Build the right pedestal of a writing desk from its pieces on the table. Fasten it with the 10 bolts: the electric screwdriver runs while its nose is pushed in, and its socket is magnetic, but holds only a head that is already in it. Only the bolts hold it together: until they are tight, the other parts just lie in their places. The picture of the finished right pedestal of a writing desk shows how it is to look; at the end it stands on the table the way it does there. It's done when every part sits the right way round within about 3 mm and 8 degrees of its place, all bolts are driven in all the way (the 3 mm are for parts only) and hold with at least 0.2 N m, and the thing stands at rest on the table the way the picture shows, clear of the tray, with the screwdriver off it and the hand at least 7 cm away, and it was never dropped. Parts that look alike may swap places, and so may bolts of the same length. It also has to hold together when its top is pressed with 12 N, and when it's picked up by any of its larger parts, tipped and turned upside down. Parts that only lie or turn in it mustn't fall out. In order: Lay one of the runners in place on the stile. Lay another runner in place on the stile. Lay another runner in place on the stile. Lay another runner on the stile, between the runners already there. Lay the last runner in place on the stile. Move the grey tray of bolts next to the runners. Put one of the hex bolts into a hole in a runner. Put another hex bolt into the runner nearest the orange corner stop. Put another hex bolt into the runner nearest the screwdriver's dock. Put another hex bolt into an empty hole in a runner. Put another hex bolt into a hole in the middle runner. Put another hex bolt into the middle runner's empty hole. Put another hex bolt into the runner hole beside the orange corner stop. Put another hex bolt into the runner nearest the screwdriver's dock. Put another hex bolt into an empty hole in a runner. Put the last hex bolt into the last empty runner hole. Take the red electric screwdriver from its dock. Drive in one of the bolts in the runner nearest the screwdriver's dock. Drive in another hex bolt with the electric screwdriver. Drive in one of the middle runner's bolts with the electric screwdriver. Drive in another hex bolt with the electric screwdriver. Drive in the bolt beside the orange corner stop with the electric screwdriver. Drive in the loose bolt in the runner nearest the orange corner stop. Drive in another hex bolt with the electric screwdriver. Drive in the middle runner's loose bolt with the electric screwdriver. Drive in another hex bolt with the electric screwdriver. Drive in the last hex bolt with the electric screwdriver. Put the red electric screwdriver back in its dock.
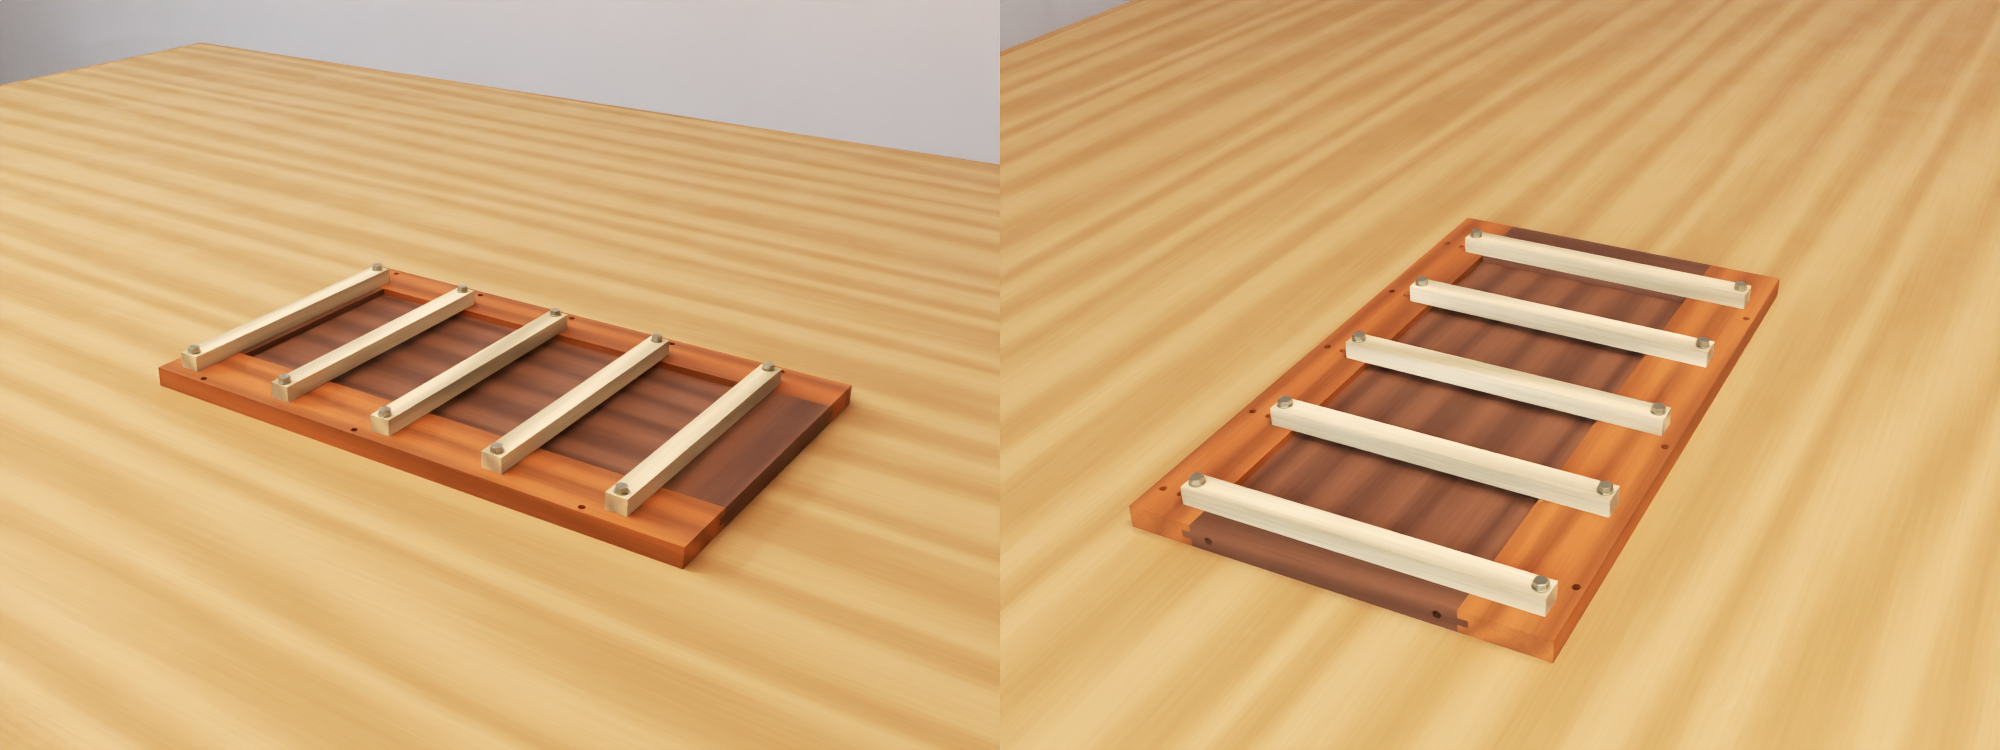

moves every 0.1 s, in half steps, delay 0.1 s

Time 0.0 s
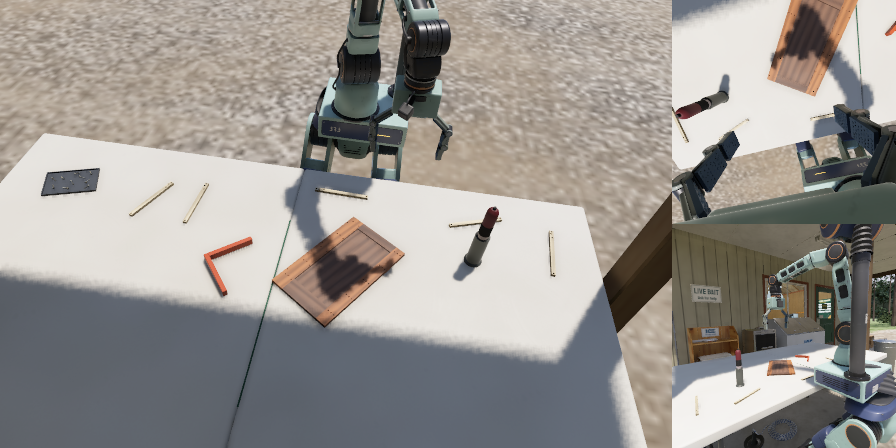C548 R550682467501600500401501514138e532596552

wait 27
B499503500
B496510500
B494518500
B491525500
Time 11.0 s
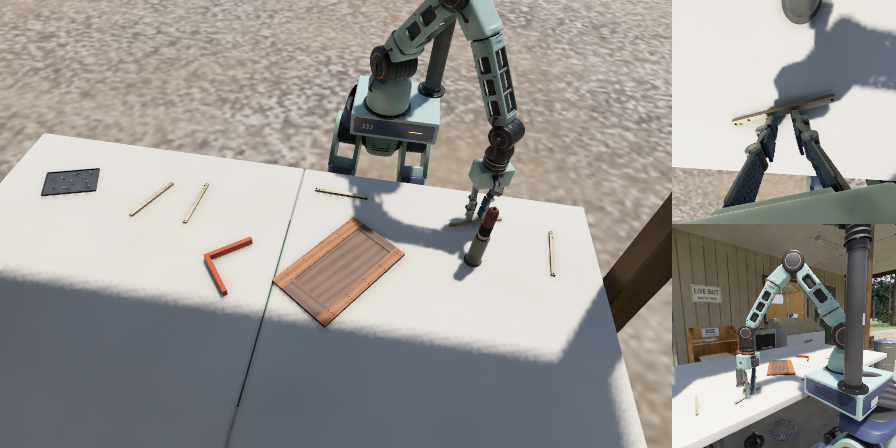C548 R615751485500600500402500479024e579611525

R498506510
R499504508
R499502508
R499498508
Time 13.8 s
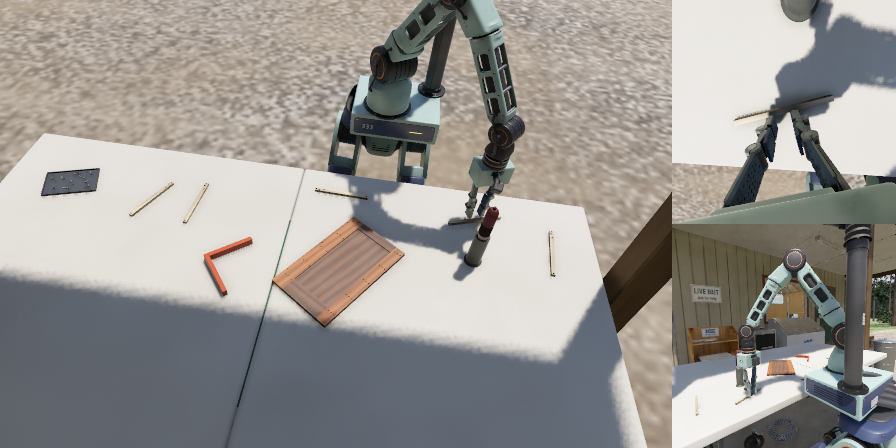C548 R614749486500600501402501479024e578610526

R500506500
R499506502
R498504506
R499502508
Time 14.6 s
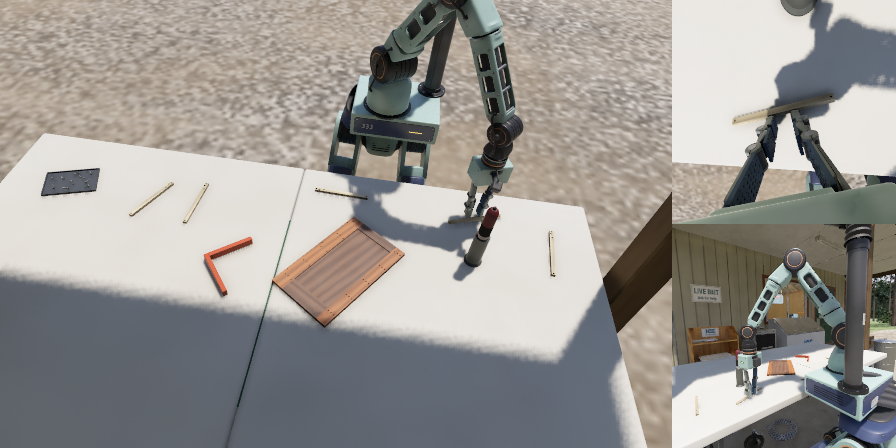C548 R614750488500600500402500479024e579610527

R498500510
R498498510
hold
hold
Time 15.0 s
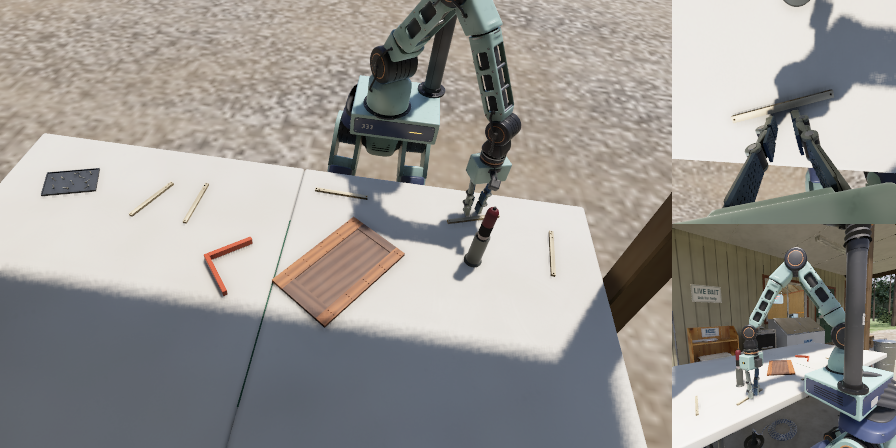C548 R614751490500600500402500479024e579609528

hold
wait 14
R500498500500504500500
R500496500500508500500
R501494498500522500500
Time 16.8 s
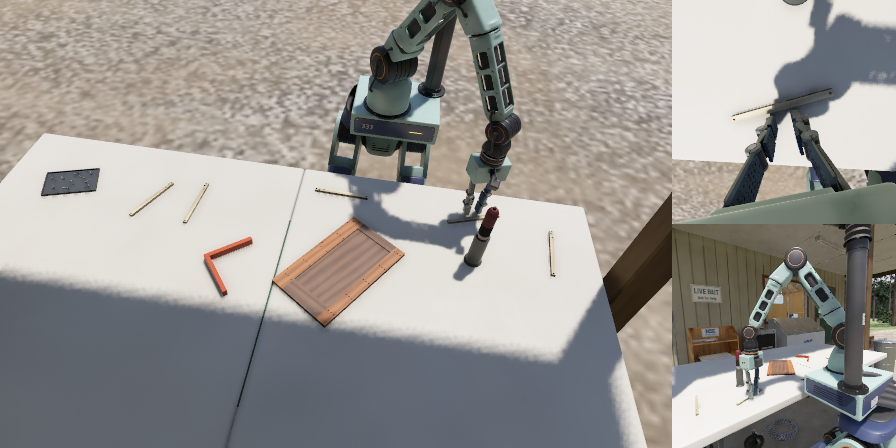C548 R614750490500600501402501481024e579609528

R500494496500540500500
R500496494500556500500
R501498492500568500500
R502498490500574500500
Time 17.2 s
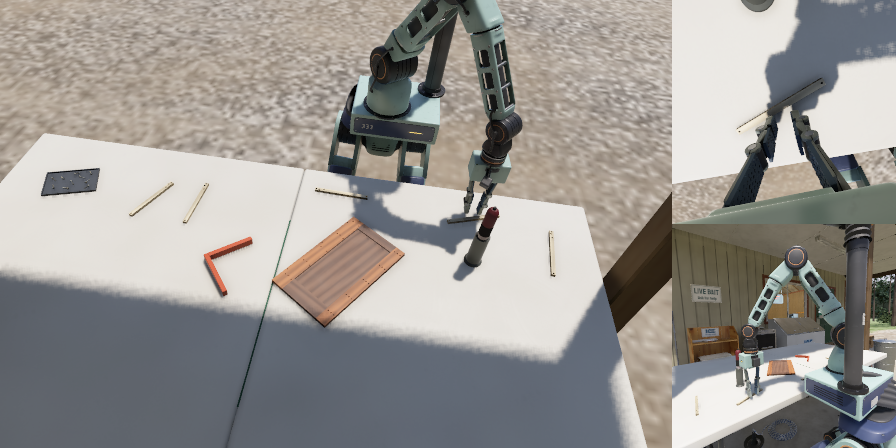C548 R613749490501600501401501515024e580609530

R502500490500574500500
R504500491500574500500
R503500493500574500500
R501500492500572500500
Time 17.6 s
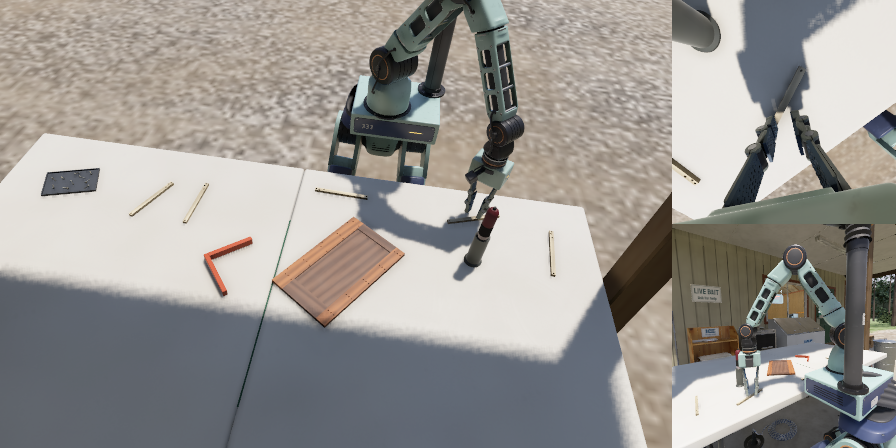C548 R614749489501600500424501565024e584609531

R501500492500572500500
R501502492499566502500
R501506492499556502500
R500510494500538500500
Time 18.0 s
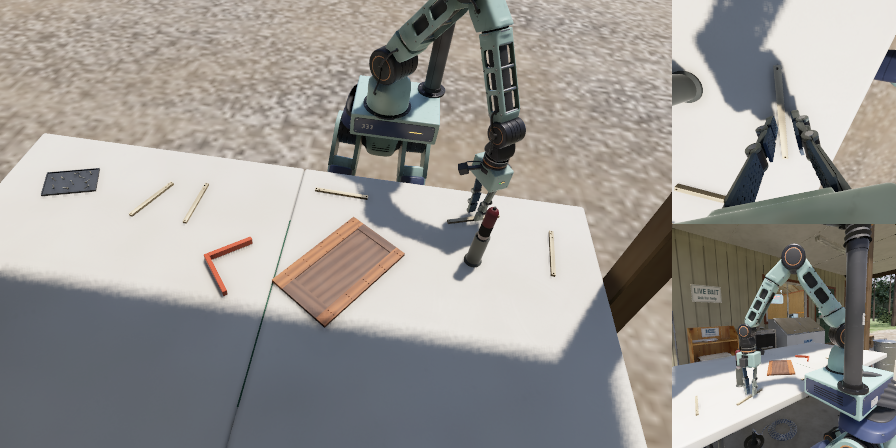C548 R614749488501600500466500594024e588610533

R499514497498520499500
R500514500498508499500
R500510500
hold
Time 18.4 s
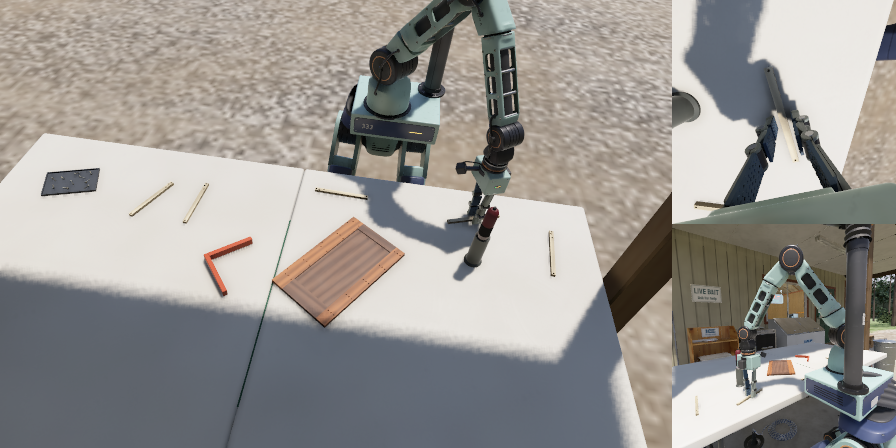C548 R614752487501600500480501598024e590611532

hold
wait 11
R500502500500500500476
hold
hold
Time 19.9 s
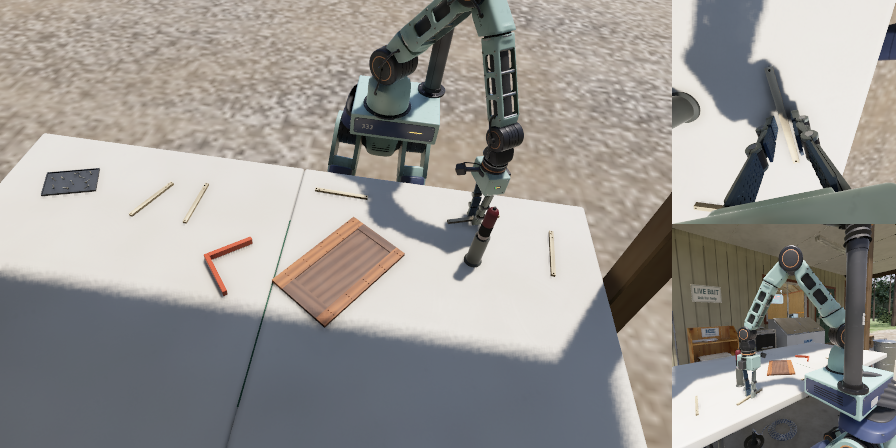C548 R614753487501600499480501598019e591612532

hold
hold
hold
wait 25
R500496500
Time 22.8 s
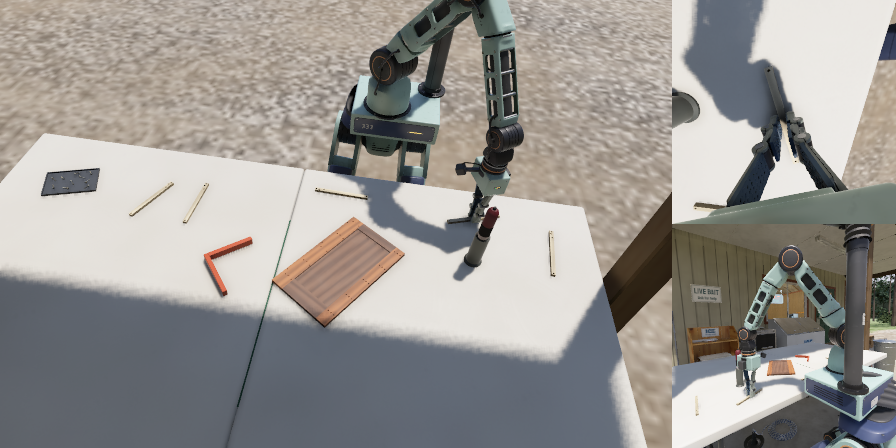C548 R614753487501600499480501598010e591612532

R500492500
R499484502
R497474501500498500500
R492470499502494501500
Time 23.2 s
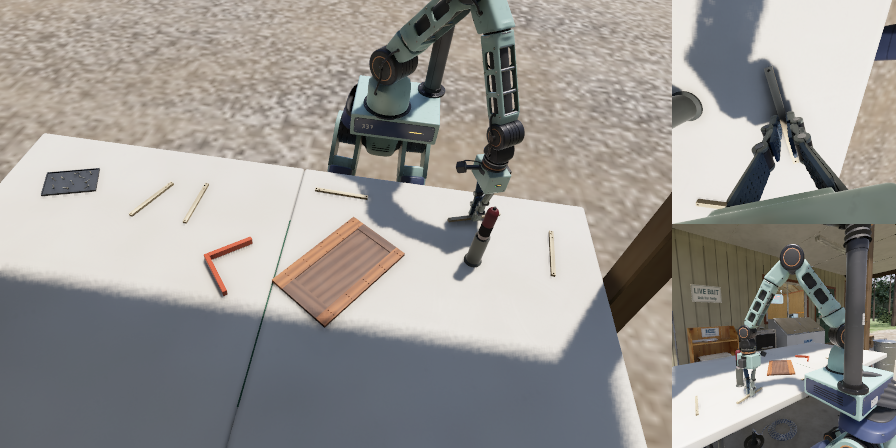C548 R614750487501600499479501598010e590611533

R479470492502484501500
R465476484500474500500
R450482480500462500500
R438490478500454500500
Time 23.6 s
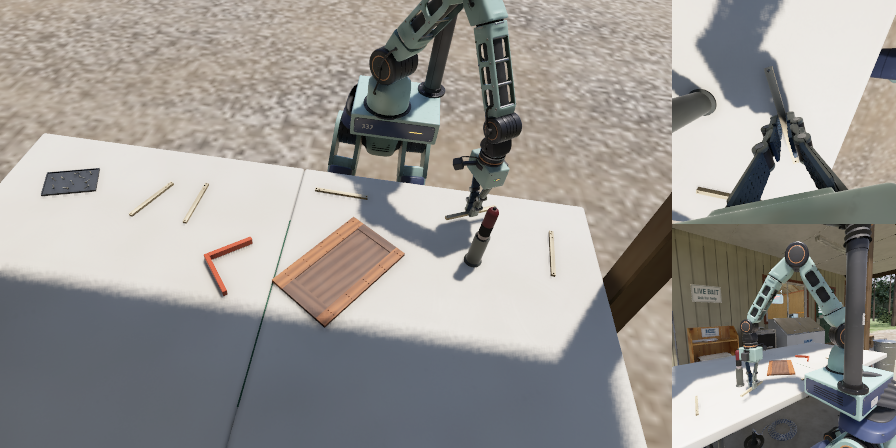C548 R608744485501600500465501594010e585608535

R430496475500450500500
R430498475500448500500
R431498473499448502500
R427498472499448502500
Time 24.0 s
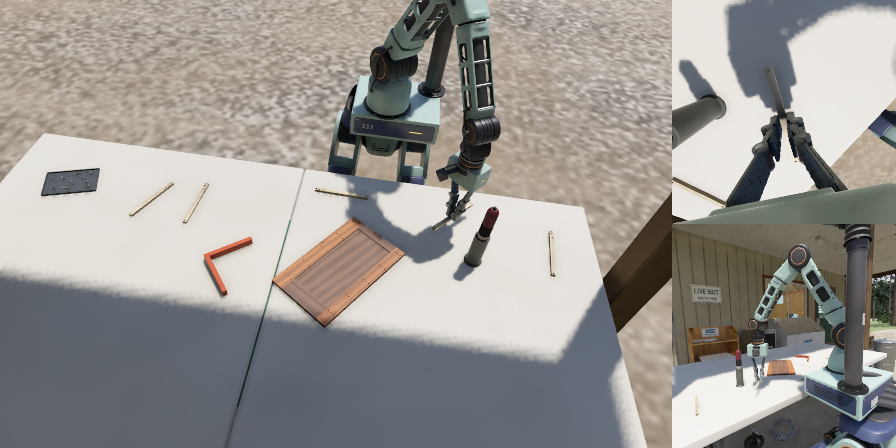C548 R593743479501600500433501574010e576606532

R429498473500450500500
R428500474500448500500
R428500474499448502500
R427500474499446502500
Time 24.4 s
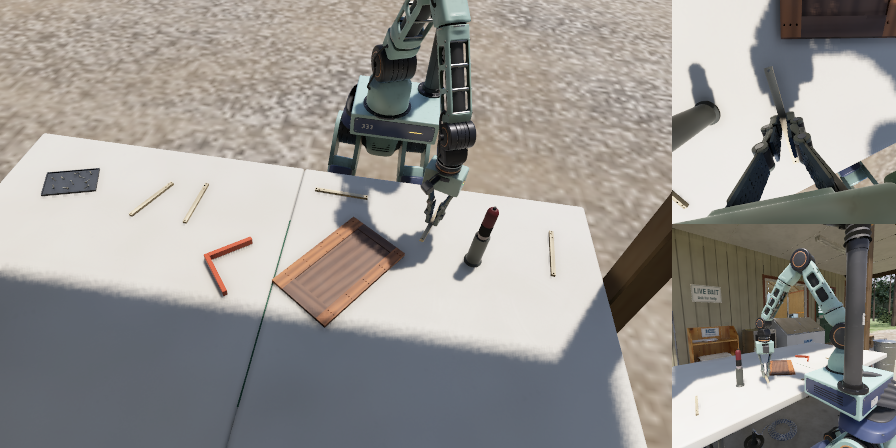C548 R578743472501600500410501543010e567606529

R428500474500446500500
R428502474500446500500
R427502474500446500500
R427502472499448502500
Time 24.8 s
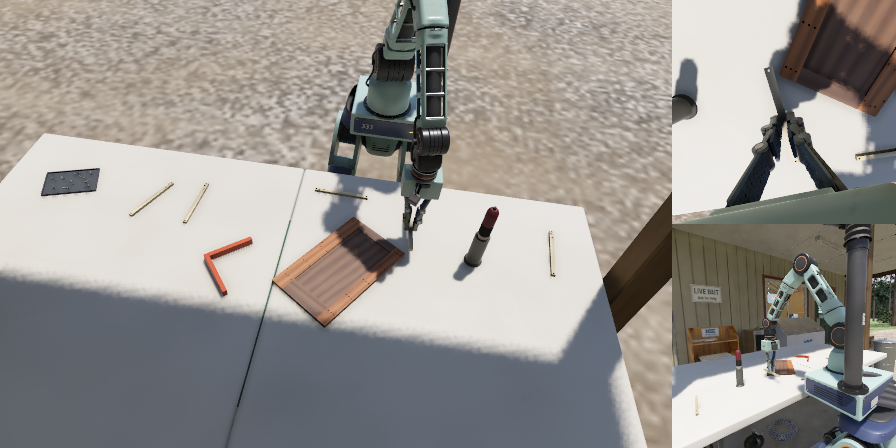C548 R562743466501600500400501504010e558607525

R424500470499446502500
R425500471500444500500
R425500471500444500500
R425500473499446502500
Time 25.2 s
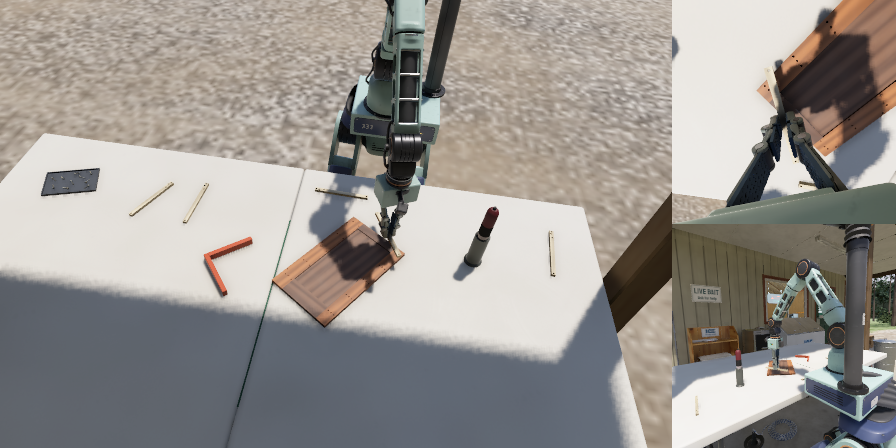C548 R547743459501600500407501464010e548609522

R428500474499448502500
R436504477500452500500
R452512481500464500500
R468520488500478500500
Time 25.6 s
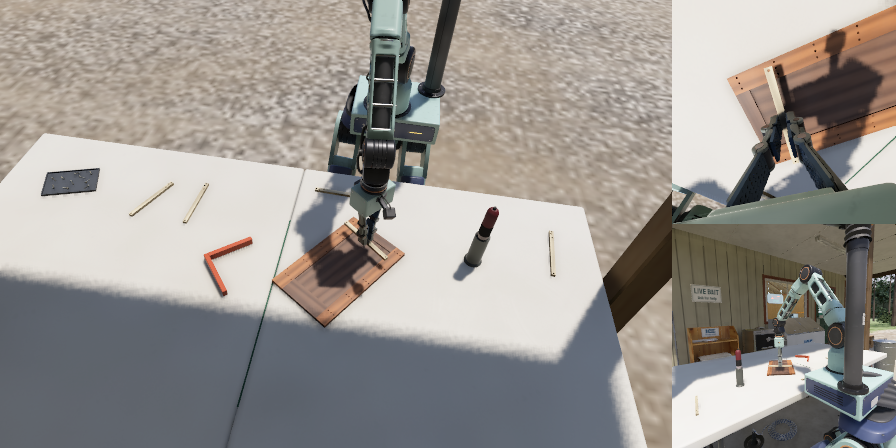C548 R532744454500600501426500432010e538613519

R488522493497490501500
R496520499497496501500
R500514500
R500508500
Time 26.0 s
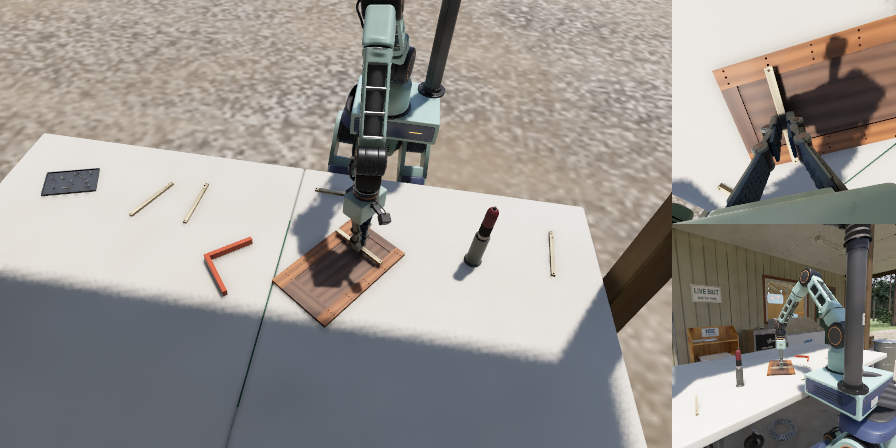C548 R530748452500600500432499427010e534616517

R500504500
hold
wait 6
R500500500503498499500
hold
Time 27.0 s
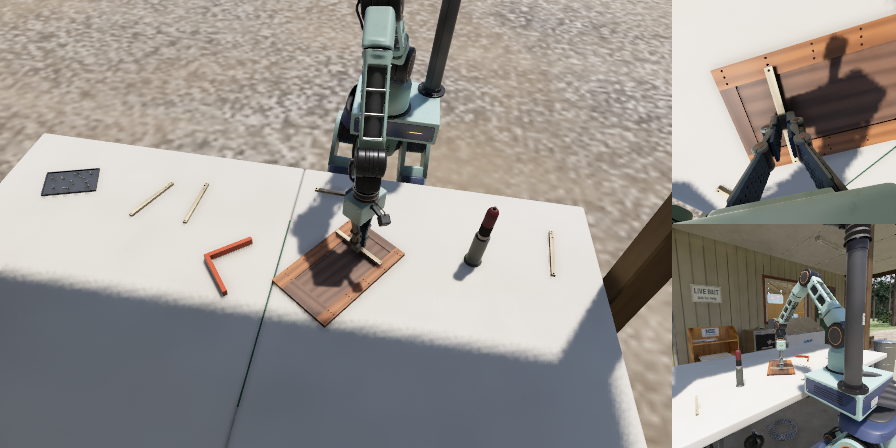C548 R530749452500600500432499427010e534616516

R500500500500500500500
hold
hold
R499502502
